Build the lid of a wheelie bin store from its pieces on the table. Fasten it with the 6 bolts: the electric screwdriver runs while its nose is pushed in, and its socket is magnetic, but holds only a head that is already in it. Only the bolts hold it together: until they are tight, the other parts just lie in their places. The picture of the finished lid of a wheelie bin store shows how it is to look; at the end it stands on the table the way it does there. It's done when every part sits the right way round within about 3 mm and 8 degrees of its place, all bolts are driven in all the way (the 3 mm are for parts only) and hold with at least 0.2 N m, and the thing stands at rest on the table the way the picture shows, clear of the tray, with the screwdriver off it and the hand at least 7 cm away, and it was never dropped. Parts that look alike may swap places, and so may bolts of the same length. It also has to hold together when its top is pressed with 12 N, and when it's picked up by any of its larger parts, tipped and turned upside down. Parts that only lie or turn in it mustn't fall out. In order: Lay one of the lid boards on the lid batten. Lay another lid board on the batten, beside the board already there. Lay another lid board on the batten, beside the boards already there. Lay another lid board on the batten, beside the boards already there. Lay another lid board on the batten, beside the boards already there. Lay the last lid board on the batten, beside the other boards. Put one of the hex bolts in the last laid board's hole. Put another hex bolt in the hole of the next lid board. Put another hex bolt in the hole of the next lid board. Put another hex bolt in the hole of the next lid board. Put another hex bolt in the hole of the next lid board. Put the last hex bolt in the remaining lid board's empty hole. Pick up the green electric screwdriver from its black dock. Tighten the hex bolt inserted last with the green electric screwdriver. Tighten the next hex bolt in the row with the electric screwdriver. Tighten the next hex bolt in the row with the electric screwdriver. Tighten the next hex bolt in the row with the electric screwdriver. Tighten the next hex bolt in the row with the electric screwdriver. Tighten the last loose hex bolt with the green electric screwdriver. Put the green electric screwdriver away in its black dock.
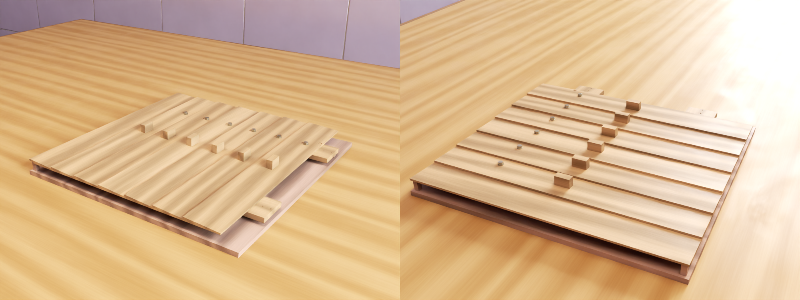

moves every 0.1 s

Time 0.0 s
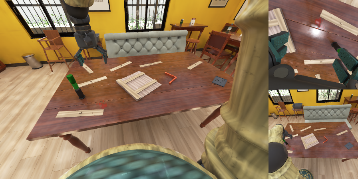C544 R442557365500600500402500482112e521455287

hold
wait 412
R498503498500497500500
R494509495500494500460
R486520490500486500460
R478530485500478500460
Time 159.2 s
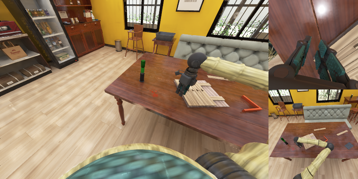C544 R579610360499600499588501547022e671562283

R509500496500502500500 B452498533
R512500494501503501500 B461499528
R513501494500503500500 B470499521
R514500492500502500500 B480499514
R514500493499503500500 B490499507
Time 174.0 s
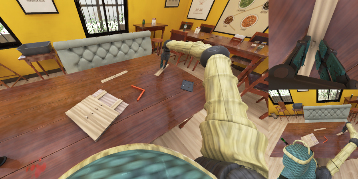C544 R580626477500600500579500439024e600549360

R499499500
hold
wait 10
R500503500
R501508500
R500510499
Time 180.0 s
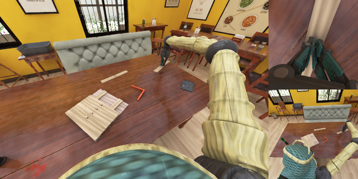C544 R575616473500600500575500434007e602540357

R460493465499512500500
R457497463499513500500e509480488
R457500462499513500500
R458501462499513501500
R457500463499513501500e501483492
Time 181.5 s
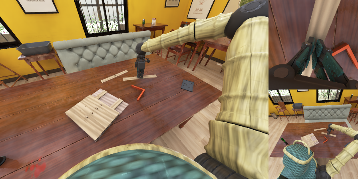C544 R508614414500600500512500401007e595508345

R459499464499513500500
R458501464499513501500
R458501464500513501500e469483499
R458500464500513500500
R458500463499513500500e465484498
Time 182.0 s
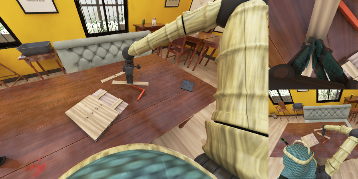C544 R488614397501600500490501401007e578498345

R457499463499513500500
R458499463500513501500e463484494
R459499462500513501500
R460500462500513500500
R459499463500513500500e459486491
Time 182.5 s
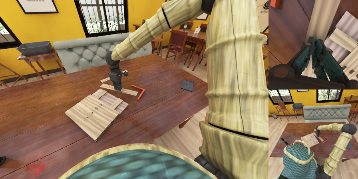C544 R463614375501600500463501407007e556489341

R458499463500512501500
R460500464499512501500
R466505468499511500500
R474512475500508500500
R485516486500505501500e479503500
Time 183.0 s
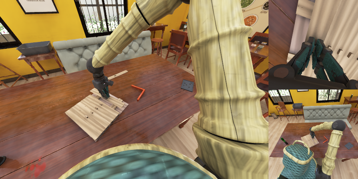C544 R444617358501600500445501417007e534483336

R494516496
R499511500
R499505501
R499500500
hold
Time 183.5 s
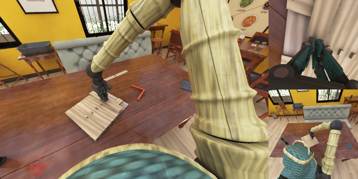C544 R442622357500600500443500418007e531486337

hold
hold
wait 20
R501502500
R501504500499500500500
R500505500
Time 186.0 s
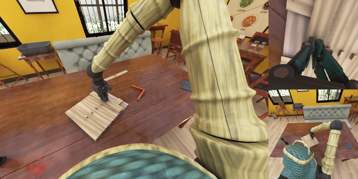C544 R442623357500600499443500418007e531486338

R500505500
R500504499
R500503499
R500503500
R500502500
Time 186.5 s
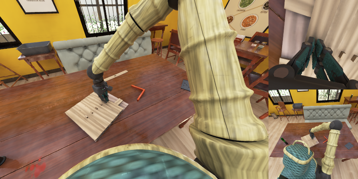C544 R442625357500600499443500418007e530487338

R499501500
R499501500500499500500
R500501499500500500500
R500501498
R499501498500501500500
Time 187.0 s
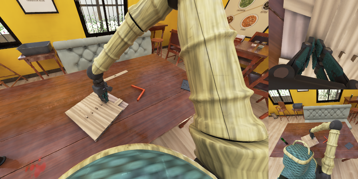C544 R442625357500600500443500418007e530487338

R499501499500501500500
R499501500500500501500
R500501500500498501500
R501501500500499500500
hold
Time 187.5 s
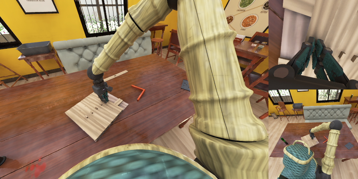C544 R442625357500600500444499417007e530487338

R501501500500501500500
hold
hold
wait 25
R500500500500500500515
R500499500
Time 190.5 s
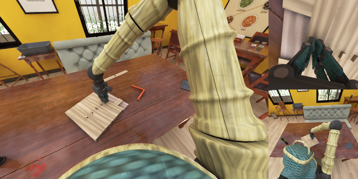C544 R442625357499600500443499418014e530487338

hold
R500499500
hold
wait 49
R500498500
R500493500
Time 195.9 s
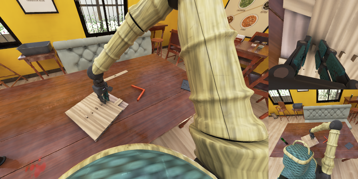C544 R442625357499600500443499418022e530487338

R500485500e508496498
R500475502500499500500
R500469508500496500500
R500475523500490499500
R501486539500484499505e519519519
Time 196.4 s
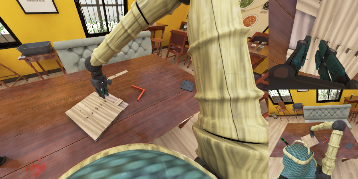C544 R442613362500600500449500414022e537485338

R502497550500480500500
R503502555500478500500
R503503555500477500497e511533527
R502504556501477500500
R503505558501477500500e505533523
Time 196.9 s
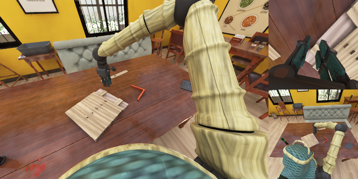C544 R444612387500600499483499401024e545501351

R503504556501478500500
R502503556501478500500e499533519
R502504555501477500500
R504505555501477500500
R504504555501477500500e492532515
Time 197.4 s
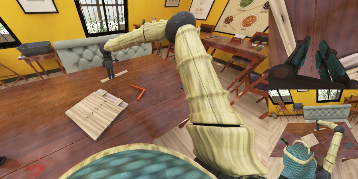C544 R446614420500600499529499404024e544519361

R503504555502477500500
R502507552502478500500
R501514543501482500500
R501521531501487500500e487530509
R501523517
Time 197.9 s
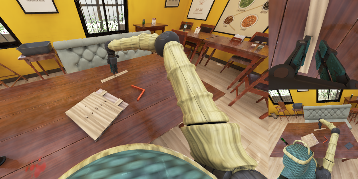C544 R448620444501600499560499420024e536536367

R500518506502498500500
R498509500
hold
hold
hold
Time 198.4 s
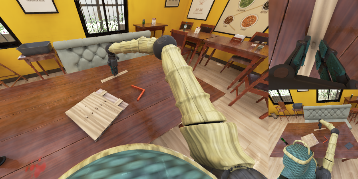C544 R448625446501600500562500421024e535539368

hold
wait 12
R500502499
R500505498
R500509498
R500510499
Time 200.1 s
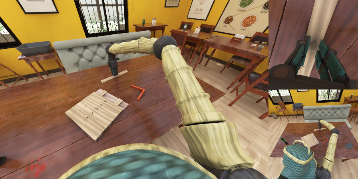C544 R448626445500600500562500421024e536539368

R500509500
hold
hold
R500499500500500500476
hold
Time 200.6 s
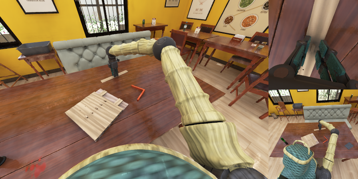C544 R448629445501600500562500421023e535541369

R499500500
hold
hold
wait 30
R500497499
R499491499
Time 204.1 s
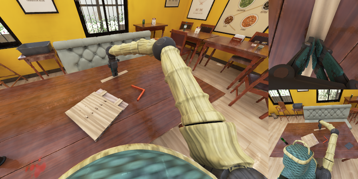C544 R448629445501600500562500421007e535540369

R499482499
R499472498e503489497
R500469491500504500500
R500473478500510500500
R500481464499516500500
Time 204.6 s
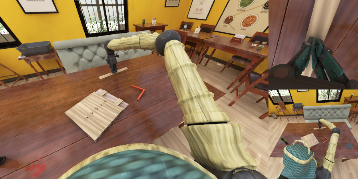C544 R448616441500600501556500417007e538531366

R501491455499520500500e518471490
R502497451499523500500
R502499448499524500500
R500498446499524500500e511470486
R500500447499524500500
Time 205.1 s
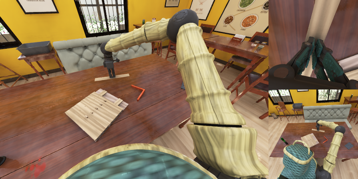C544 R448614415500600501518501402007e546514359

R501501449499524500500
R500501448499524500500e501472483
R499499447499524500500
R501499448499523499500e496471480
R501499448499523499500
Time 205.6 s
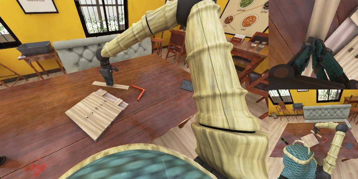C544 R448614387500600501474501403007e546498349

R501501448499523500500
R500505454499521500500e489477480
R500512465499516500500
R500518479499510500500
R500517491
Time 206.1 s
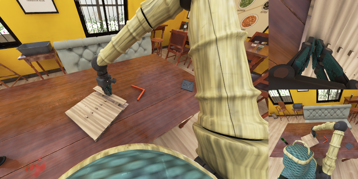C544 R448618366501600500444500417007e539487340

R500512497
R500506499500500500500
R500501500
hold
hold
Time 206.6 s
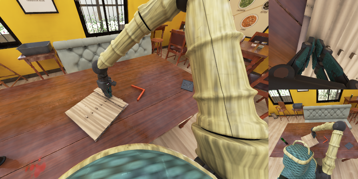C544 R448621365501600500443500418007e538488341

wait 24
R500500499
R500502498e502503503
R500504498
R500506499
R500505500
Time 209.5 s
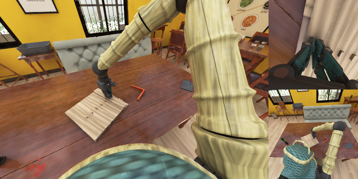C544 R448623365501600500443500418007e538489341

R500504500
hold
R500502499
R499502499
hold
